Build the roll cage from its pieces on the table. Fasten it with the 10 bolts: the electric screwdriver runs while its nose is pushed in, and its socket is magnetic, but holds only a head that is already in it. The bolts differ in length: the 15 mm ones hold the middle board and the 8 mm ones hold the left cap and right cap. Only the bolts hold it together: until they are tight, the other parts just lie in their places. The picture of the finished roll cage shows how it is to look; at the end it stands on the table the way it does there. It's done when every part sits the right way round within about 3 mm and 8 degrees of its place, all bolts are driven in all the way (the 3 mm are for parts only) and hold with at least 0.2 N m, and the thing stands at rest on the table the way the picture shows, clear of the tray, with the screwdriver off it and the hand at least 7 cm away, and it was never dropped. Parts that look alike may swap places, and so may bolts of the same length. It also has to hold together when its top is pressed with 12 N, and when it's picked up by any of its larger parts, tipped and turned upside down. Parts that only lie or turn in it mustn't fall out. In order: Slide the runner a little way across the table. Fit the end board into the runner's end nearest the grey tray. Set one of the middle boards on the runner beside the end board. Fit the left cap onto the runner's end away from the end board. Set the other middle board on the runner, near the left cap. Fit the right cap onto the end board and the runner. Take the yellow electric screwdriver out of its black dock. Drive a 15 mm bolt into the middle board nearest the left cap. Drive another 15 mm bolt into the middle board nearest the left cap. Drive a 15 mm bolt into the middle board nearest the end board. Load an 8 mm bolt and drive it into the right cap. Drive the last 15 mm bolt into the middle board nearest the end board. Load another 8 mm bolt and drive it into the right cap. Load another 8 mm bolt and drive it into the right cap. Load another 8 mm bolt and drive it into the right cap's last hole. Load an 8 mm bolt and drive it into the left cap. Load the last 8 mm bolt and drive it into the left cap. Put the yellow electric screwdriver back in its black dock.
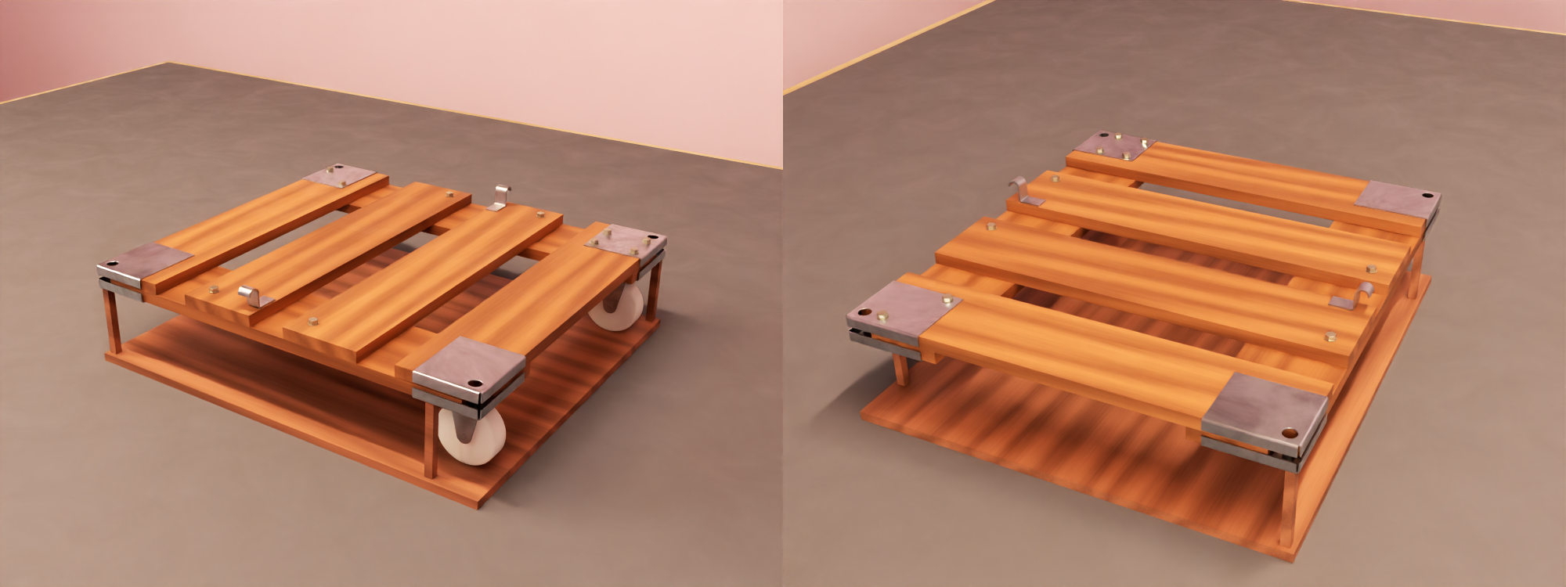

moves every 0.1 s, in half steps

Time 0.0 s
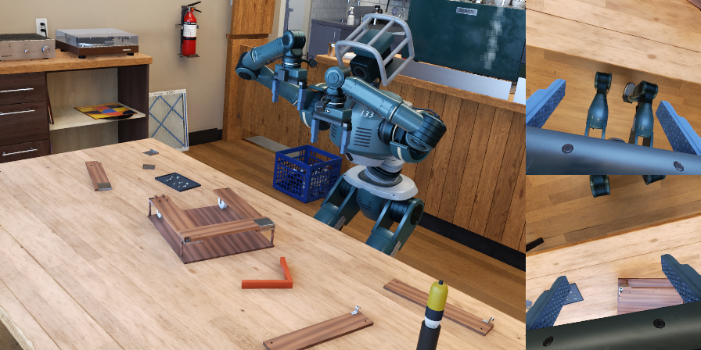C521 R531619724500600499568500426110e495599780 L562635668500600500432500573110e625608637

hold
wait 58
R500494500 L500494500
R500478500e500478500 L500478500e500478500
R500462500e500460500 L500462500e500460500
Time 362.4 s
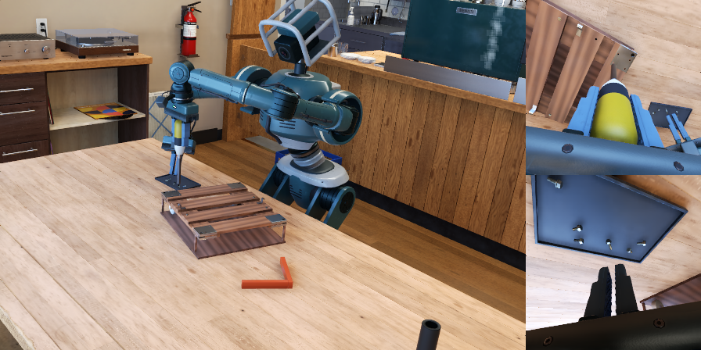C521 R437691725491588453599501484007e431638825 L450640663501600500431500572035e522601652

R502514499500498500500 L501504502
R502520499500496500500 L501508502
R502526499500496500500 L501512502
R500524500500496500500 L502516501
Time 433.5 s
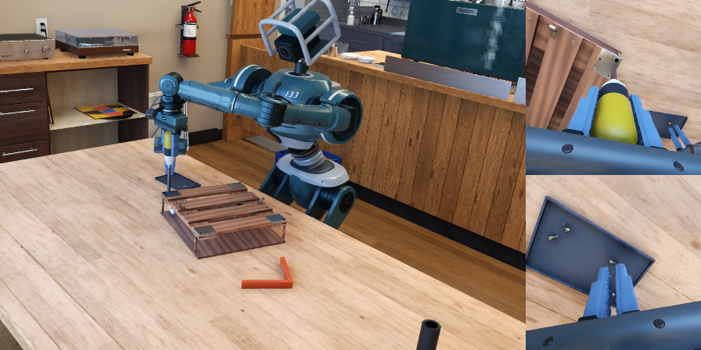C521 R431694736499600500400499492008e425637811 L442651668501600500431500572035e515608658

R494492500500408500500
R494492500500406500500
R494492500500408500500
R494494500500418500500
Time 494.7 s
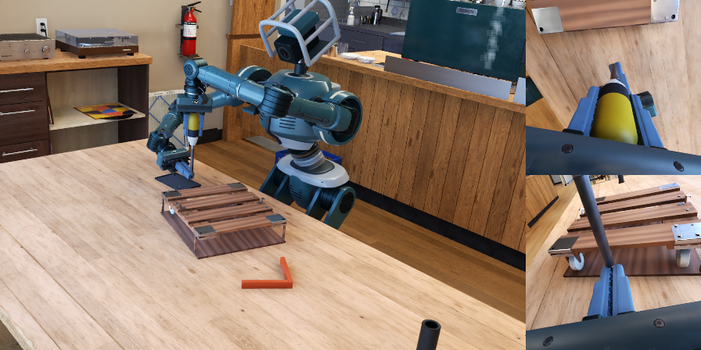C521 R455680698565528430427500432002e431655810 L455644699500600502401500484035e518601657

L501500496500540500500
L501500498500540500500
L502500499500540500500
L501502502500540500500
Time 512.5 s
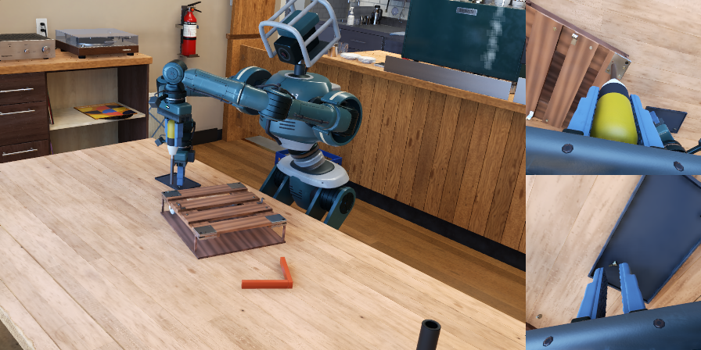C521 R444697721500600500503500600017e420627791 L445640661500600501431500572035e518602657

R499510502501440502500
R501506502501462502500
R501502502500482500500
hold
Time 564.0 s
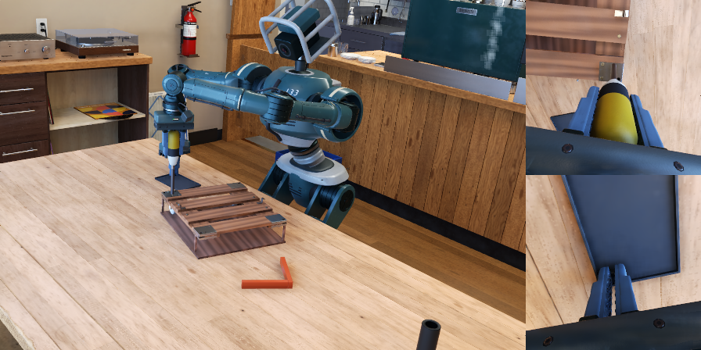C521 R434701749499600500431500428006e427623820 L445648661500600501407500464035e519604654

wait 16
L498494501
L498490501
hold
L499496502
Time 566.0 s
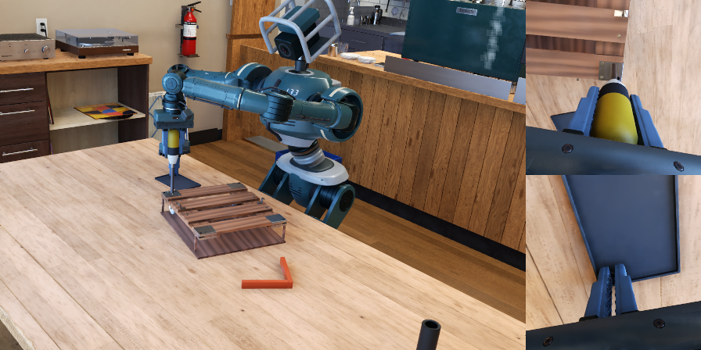C521 R434701749499600500431500428006e427623820 L445647661500600501407500464035e519603654

L499500504
L499502502
L500502500
hold
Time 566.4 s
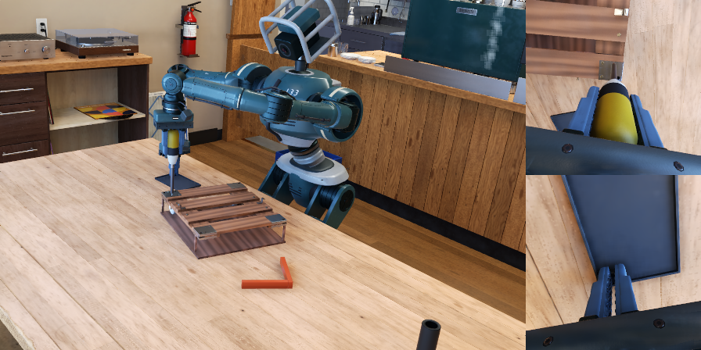C521 R434701749499600500431500428006e427623820 L444648662500600501407500464035e518604654

L502500499
hold
L502500499
L500500500
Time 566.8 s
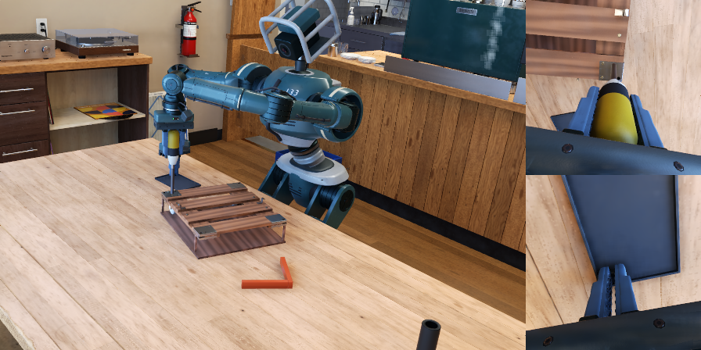C521 R434701749499600500431500428006e427623820 L445648662500600501407500464035e519604654

hold
L498500501
hold
hold
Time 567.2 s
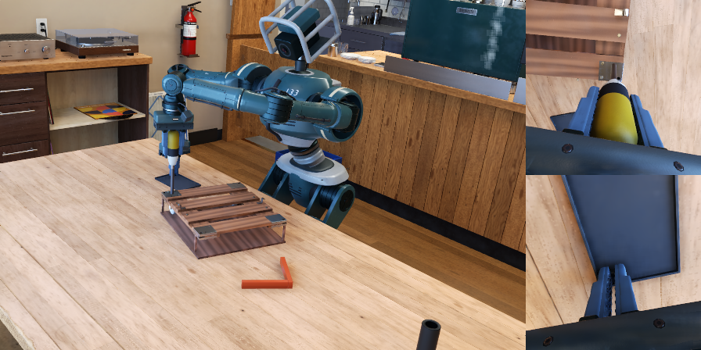C521 R434701749499600500431500428006e427623820 L444648661500600501407500464035e519604654

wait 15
L500496500
L500492500
L501490498
hold
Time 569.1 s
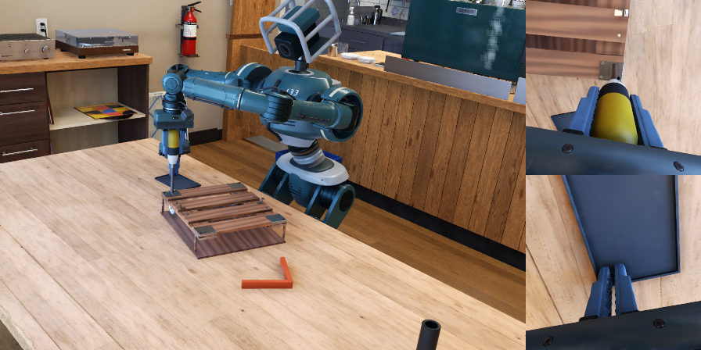C521 R434701749499600500431500428006e427623820 L445647661500600501407500464035e519604654

L501498498
hold
L502502499
L502502499
hold
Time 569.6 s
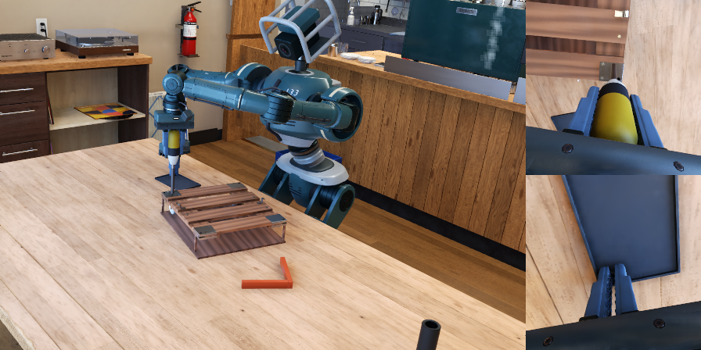C521 R434701749499600500431500428006e427623820 L445648661500600501407500464035e519604654

L501500502
hold
L498500501
L498502499
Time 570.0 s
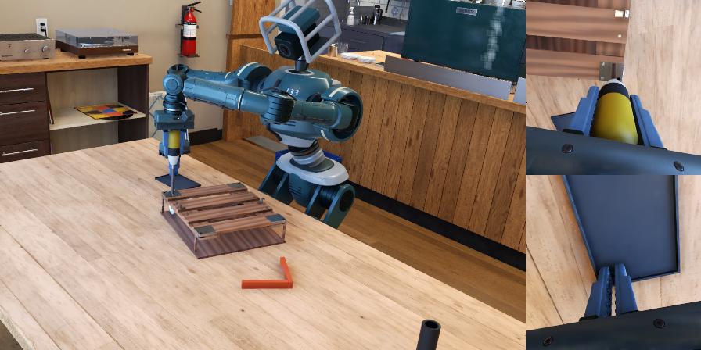C521 R434701749499600500431500428006e427623820 L445648661500600501407500464035e519604654

hold
hold
hold
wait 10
L500494500
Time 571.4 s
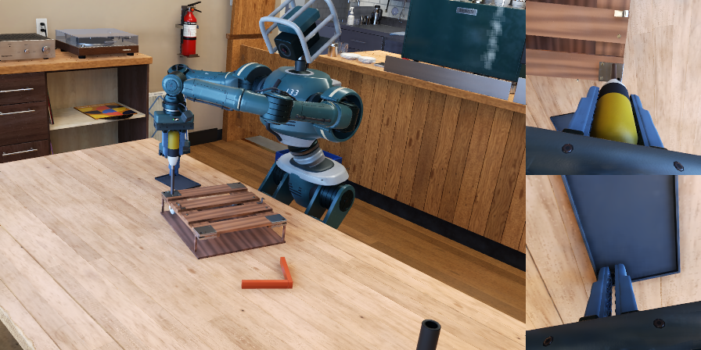C521 R434701749499600500431500428006e427623820 L445648661500600501407500464035e519604654

L500486500
L500476500
L501472502
L499470502
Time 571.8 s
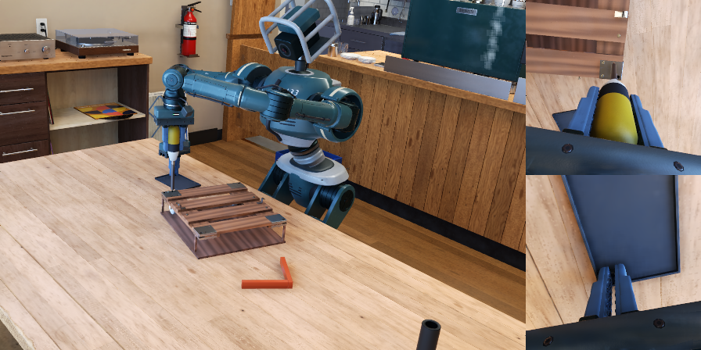C521 R434701749499600500431500428006e427623820 L445644661500600501407500464035e519602655

L499474502
L498480501
L498486501
hold
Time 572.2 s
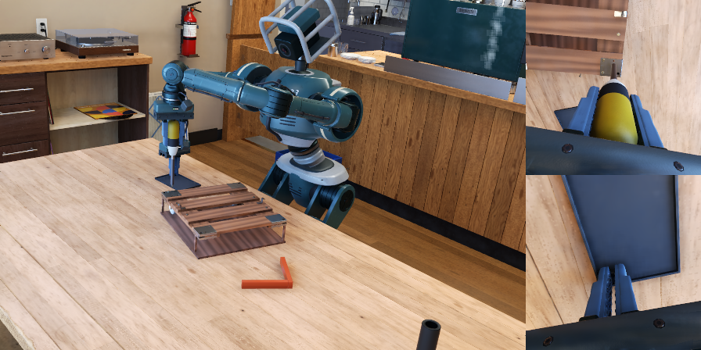C521 R434701749499600500431500428006e427623820 L444640661500600501407500464035e518600656

L500496500
hold
hold
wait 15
L500500500
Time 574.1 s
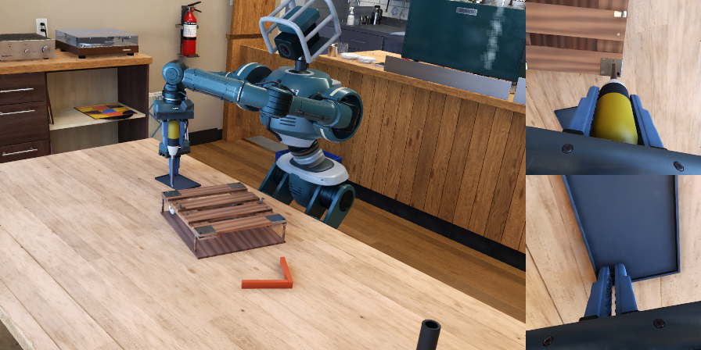C521 R434701749499600500431500428006e427623820 L444640661500600501407500464035e518600656

L500504500
L502508499
L502512499
L500518500
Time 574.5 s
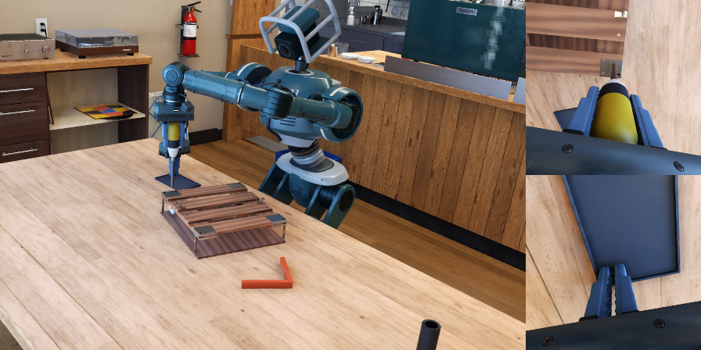C521 R434701749499600500431500428006e427623820 L445642661500600501407500464035e518601655

L501520502
L501518502
L500514500
L500510500
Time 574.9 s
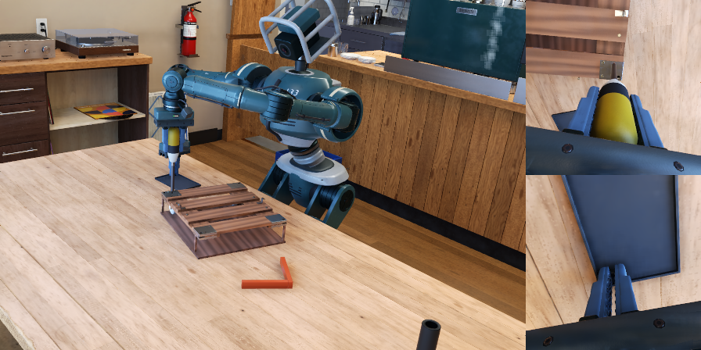C521 R434701749499600500431500428006e427623820 L445646661500600501407500464035e519603654

L500506500
hold
hold
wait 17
L500500500
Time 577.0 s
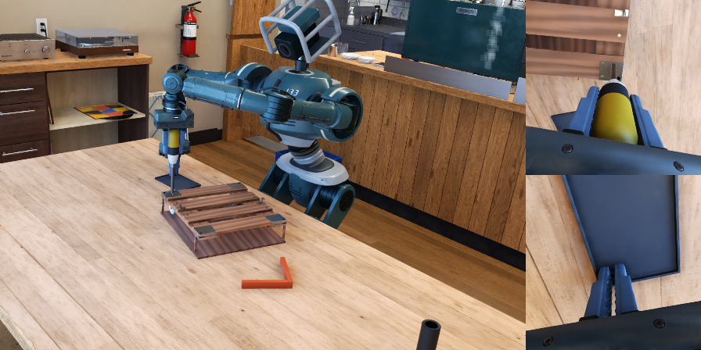C521 R434701749499600500431500428006e427623820 L445647661500600501407500464035e519603654

L500502500
L500504500
L502502499
hold
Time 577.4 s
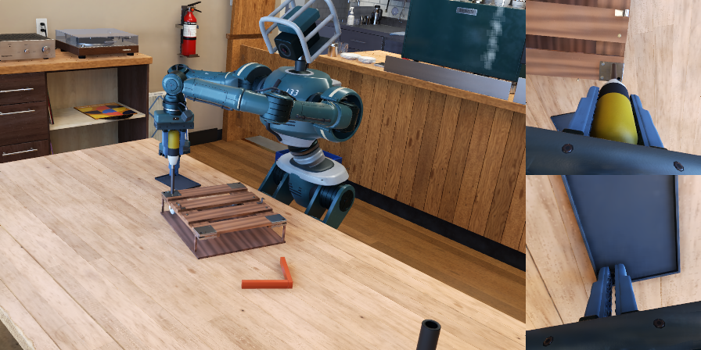C521 R434701749499600500431500428006e427623820 L445648661500600501407500464035e519604654

L501500502
hold
L498500501
hold
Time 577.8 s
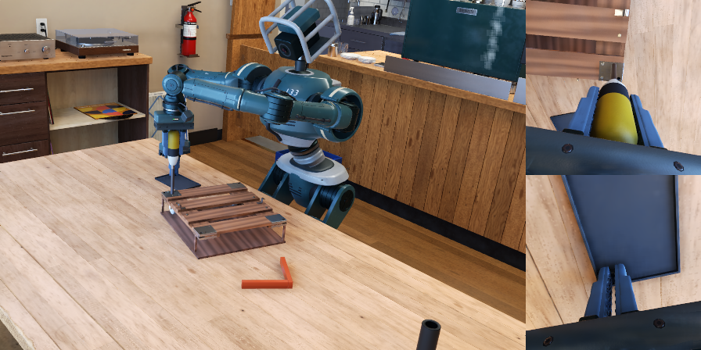C521 R434701749499600500431500428006e427623820 L445648661500600501407500464035e519604654

hold
L502498501
hold
hold
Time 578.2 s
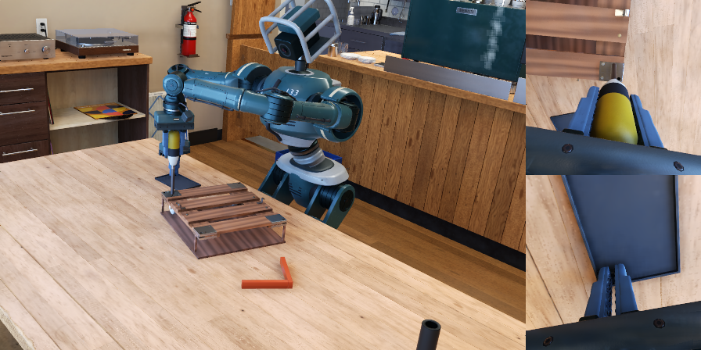C521 R434701749499600500431500428006e427623820 L445648662500600501407500464035e519604654

L500498500
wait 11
L500500500
L500504500
L500510500
